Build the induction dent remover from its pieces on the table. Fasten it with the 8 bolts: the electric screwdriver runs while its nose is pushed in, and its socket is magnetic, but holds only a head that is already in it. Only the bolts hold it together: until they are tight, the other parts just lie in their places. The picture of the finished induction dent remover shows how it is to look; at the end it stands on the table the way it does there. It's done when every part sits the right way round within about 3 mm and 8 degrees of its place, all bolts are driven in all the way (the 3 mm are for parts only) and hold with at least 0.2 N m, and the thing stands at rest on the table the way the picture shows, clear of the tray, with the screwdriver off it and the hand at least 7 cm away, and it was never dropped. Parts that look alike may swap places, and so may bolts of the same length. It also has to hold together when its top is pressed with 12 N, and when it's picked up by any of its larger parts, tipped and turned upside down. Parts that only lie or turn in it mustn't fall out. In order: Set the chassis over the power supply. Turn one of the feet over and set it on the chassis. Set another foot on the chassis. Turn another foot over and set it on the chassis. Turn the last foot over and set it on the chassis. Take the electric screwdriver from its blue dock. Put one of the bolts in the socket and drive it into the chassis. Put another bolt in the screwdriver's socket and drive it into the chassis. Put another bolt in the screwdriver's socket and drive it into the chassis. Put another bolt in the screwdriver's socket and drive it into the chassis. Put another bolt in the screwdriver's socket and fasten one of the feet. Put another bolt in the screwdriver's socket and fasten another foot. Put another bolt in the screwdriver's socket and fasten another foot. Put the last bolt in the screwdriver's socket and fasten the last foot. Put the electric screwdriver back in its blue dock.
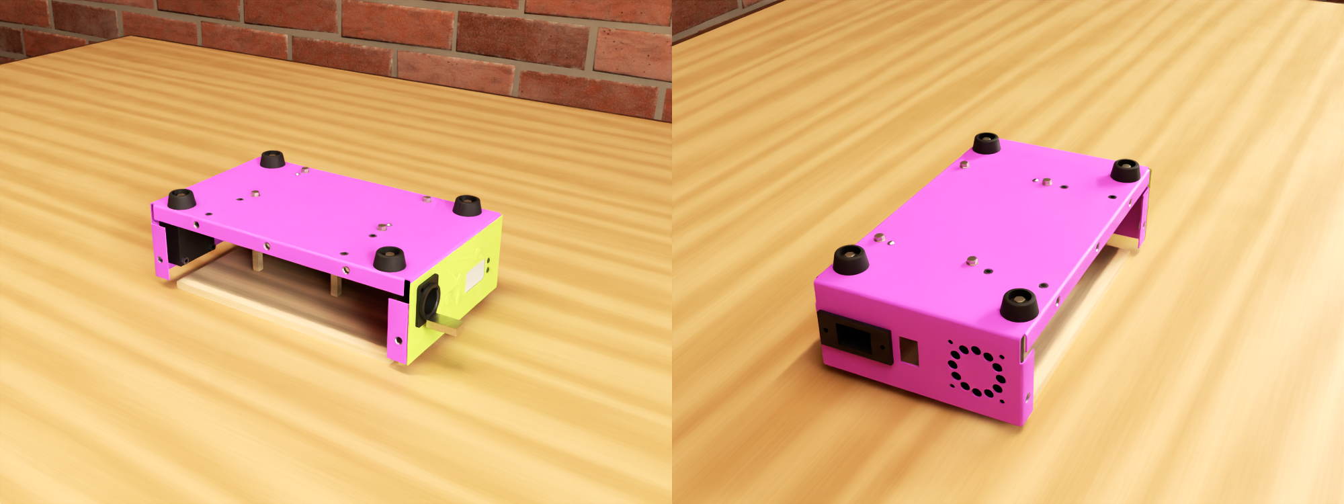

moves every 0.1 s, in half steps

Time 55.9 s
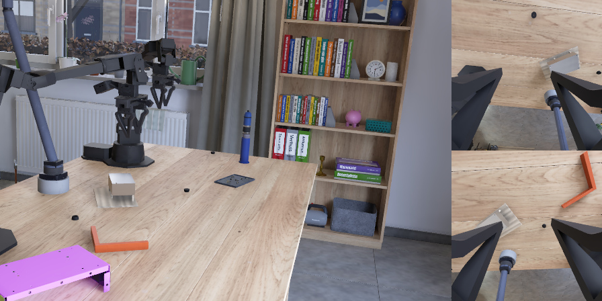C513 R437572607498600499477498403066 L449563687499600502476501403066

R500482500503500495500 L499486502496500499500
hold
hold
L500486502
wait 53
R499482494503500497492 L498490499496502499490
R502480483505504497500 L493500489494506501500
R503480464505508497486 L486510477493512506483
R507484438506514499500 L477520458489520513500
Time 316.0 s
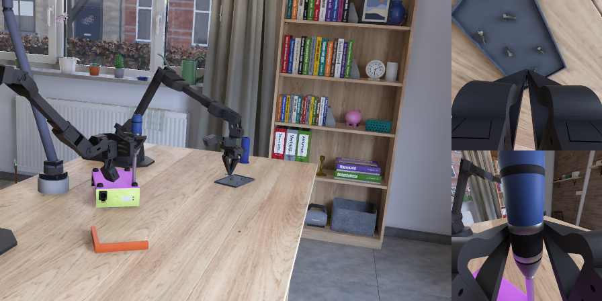C513 R440582646564494577577501436034 L511626714498600497529498404002

L410442411470496528500
L395440400467498535500
L381442396465498540500
L377444395464496544500
L375442395462496545500
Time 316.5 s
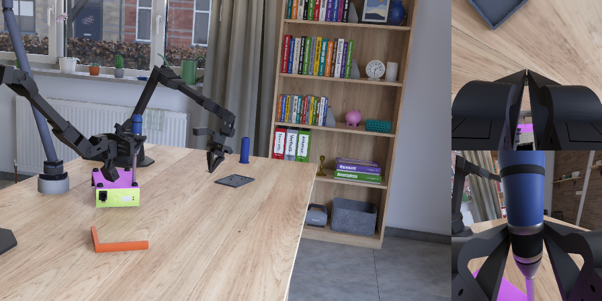C513 R440582646564494577577501436034 L491621696473594479533488406002

L373438398462494547500
L373432398463494548500
L372424400461494551500
L371418404462492553500
L373420406463490557500
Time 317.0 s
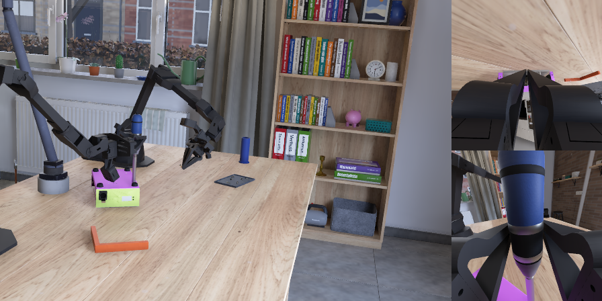C513 R440582646564494577577501436034 L467613677444571458543481412002

L378428409464488563500
L389432412467486566500
L399438418471486567500
L417452430477486564500
L434462442483486556500
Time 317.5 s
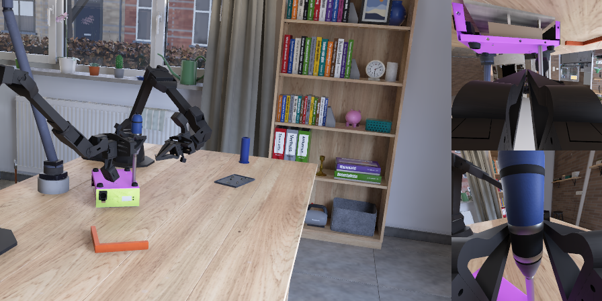C513 R440582646564494577577501436034 L446603661426532441558485420002

L455474460489488546500
L472482472492490535500
L485486483
L491488490497496511500
L495488495
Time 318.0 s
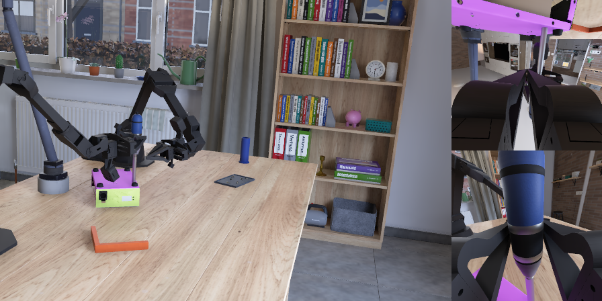C513 R440582646564494577577501436034 L440601655425513435565495424002

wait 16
R504510499
R502502500500500500500 L500484498496500499500
R502494501502500500500 L500482498
R502482501503500497500 L501480498495500497500
R502474501505500497500 L503478497
R502462501507500494500
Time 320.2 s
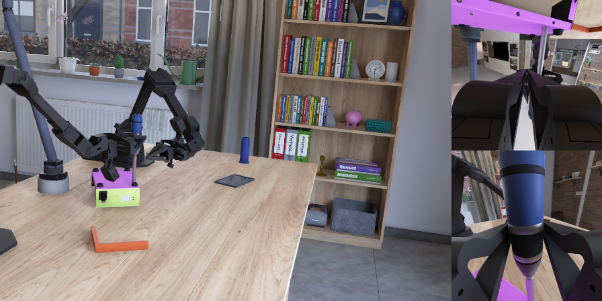C513 R440581646564494577577501436034 L440601655425513435565496424002

R502454501509500494500
R501444504510500491500
R501434506
R502420508
R502402508
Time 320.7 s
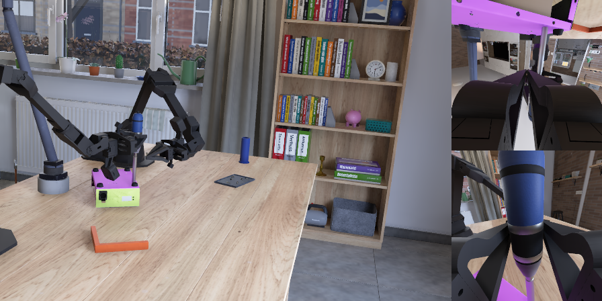C513 R441581646564495577577502436034 L440601655425513435565496424002

R500380506
R497356505
R497352505
R498360509
R500358515512498489500
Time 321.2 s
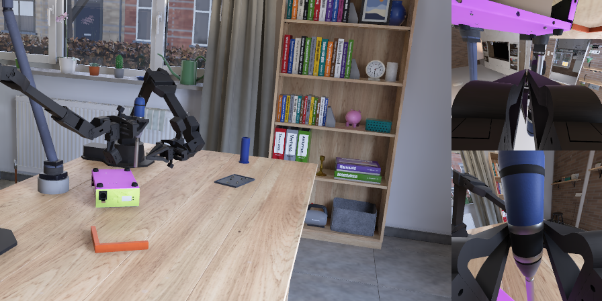C513 R442567647564494577577502436034 L440601655425513435565496424002

R506362525
R514372538
R518386549510496491500
R519404553
R519432553507496494500
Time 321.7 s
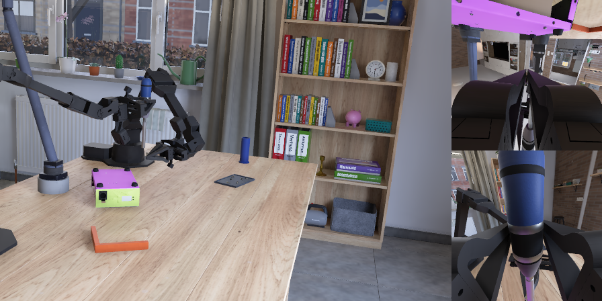C513 R446553655563492577578501437034 L440601655425513435565496424002

R514450546507496494500
R507466535
R500484525507498494500
R493492514
R492488508
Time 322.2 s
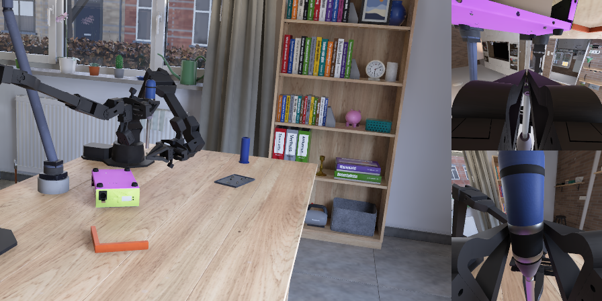C513 R447555661562493578578501438034 L440601655425513435565496424002

R491484504
R492484502
R492480502
hold
hold
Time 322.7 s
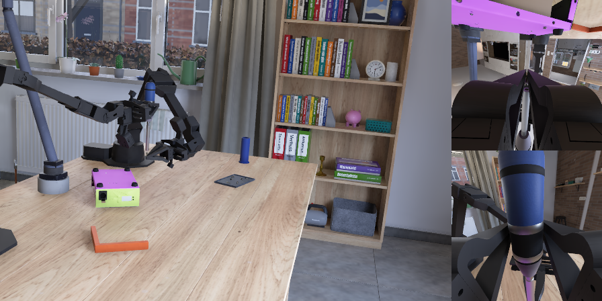C513 R447557661562492578578502438034 L440601655425513435565496424002

hold
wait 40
R492470502
R492472502
R492474502
R492478502
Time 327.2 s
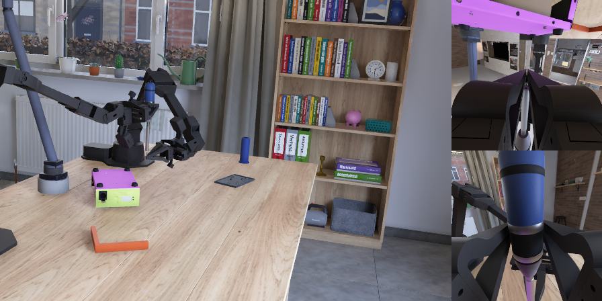C513 R447558661562492578578502438034 L440601655425513435565496424002

R494478501
R494478501
R494478500
R492476500
hold
